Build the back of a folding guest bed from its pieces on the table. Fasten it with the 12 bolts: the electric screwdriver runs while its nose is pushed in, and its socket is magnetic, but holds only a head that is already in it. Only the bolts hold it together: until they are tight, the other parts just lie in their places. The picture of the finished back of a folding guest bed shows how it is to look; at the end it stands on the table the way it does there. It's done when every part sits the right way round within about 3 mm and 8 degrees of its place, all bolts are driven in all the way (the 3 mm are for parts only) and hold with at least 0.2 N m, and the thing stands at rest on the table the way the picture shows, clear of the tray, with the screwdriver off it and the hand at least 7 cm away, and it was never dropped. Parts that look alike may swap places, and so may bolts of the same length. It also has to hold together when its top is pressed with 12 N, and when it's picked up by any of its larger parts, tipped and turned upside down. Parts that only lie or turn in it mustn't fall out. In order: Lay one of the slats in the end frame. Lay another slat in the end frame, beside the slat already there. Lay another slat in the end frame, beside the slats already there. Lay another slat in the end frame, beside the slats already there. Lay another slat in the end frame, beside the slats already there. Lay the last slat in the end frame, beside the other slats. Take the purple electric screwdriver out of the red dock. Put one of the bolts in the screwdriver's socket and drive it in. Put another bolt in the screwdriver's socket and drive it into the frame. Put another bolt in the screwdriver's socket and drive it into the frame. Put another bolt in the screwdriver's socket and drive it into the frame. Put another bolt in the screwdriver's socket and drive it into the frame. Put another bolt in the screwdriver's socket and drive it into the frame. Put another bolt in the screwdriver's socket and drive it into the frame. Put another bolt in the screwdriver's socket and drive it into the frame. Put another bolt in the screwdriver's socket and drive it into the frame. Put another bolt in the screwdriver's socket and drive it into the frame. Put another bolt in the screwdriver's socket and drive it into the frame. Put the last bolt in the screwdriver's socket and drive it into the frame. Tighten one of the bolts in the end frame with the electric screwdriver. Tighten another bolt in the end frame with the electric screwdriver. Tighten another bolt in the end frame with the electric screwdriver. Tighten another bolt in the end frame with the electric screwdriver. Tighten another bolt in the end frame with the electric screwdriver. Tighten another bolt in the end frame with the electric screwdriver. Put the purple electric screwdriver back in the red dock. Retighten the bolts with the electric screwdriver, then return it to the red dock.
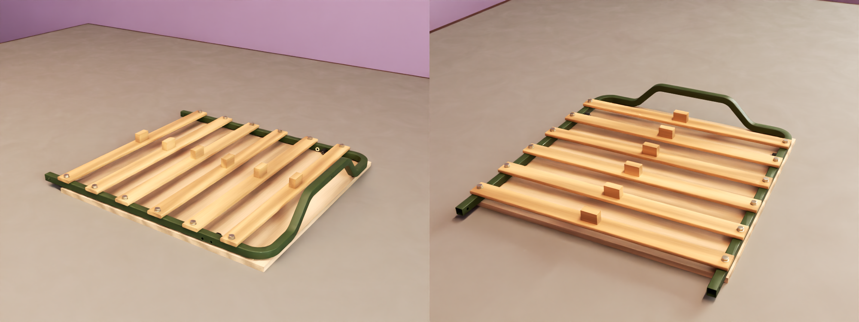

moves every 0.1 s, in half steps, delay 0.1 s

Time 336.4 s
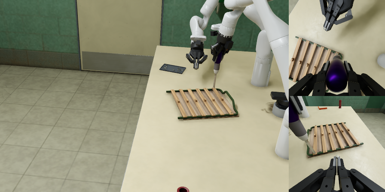C528 R570685694492555417401501510002e616572765 L595661674490598519586499552036e612554588

hold
L498500500
L504500502
hold
hold
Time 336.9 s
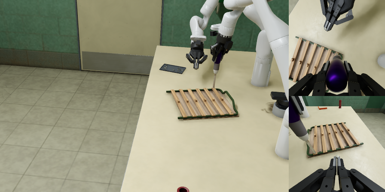C528 R570685694492555417401501510002e616572765 L595662674490598519586499552036e612555588

hold
hold
hold
hold
hold
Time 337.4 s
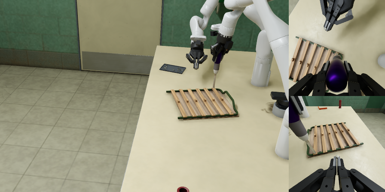C528 R570685694492555417401501510002e616572765 L595662674489598519586499552036e612555588

hold
hold
hold
hold
hold
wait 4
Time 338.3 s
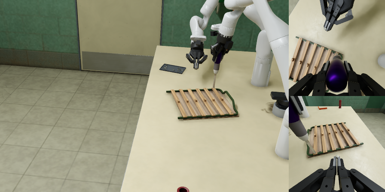C528 R570685694492555417401501510002e616572765 L595662674489598519586499552036e613555588

hold
hold
hold
hold
hold
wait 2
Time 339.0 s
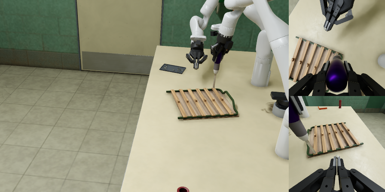C528 R570685694492555417401501510002e616572765 L595662674489598519586499552036e613555588

hold
hold
L500502498
L502506498
L502510498500500500500
L502512498
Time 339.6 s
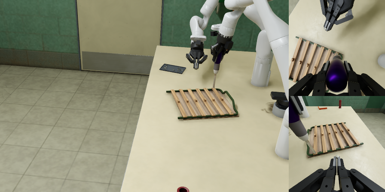C528 R570685694492555417401501510002e616572765 L595662674489598519586499552036e613554588

L500512498
L500512498
L500512498
hold
L500512498
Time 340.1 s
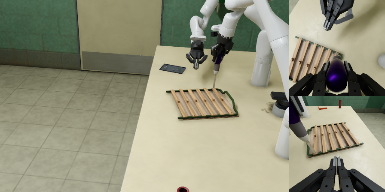C528 R570685694492555417401501510002e616572765 L595662674489597519586499552036e613554588

hold
hold
hold
L502512496
hold
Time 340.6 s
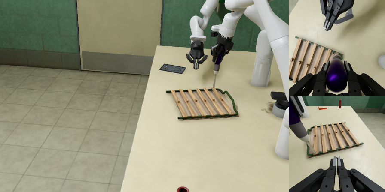C528 R570685694492555417401501510002e616572765 L595663674489597519586499552036e613554588

hold
hold
L500512498
hold
hold
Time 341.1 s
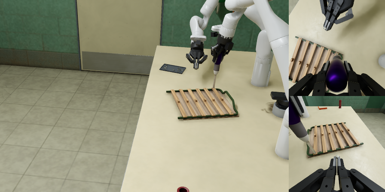C528 R570685694492555417401501510002e616572765 L595663674489597520586499552036e613554588

L500512496
hold
L500512498
hold
hold
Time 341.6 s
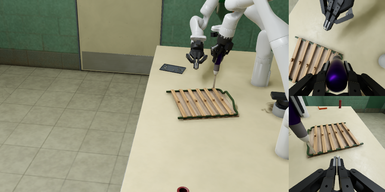C528 R570685694492555417401501510002e616572765 L595663674489597520586499552036e613554588

hold
L500512496
hold
hold
L500512498
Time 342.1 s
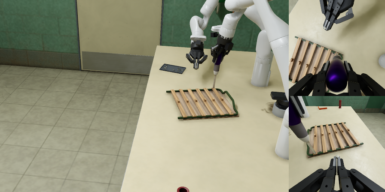C528 R570685694492555417401501510002e616572765 L595663674489597520586499552036e613554588

hold
hold
hold
hold
hold
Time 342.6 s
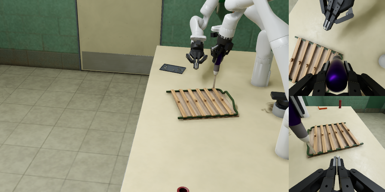C528 R570685694492555417401501510002e616572765 L595663674489597520586499552036e613554588

L500512498
hold
hold
L500512498
hold
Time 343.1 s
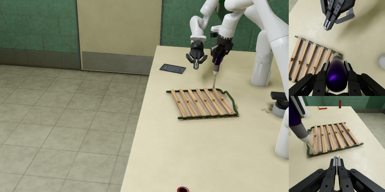C528 R570685694492555417401501510002e616572765 L595663674489597519585499553036e613555588

hold
L500508498
L500504498
L498500500
L498498500
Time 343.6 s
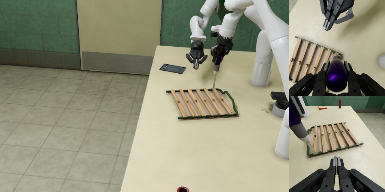C528 R570685694492555417401501510002e616572765 L595663674489597519586499552036e613555588

L498500500
hold
hold
hold
hold
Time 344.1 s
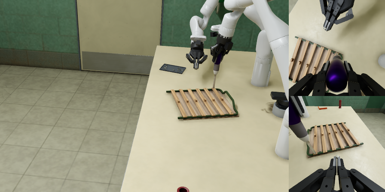C528 R570685694492555417401501510002e616572765 L595663674490598519586499552036e612555588

hold
hold
hold
hold
hold
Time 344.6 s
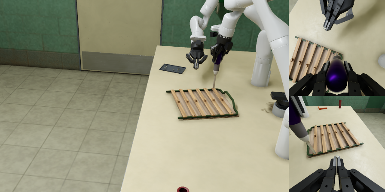C528 R570685694492555417401501510002e616572765 L595663674490598519586499552036e612555588

hold
hold
hold
hold
hold
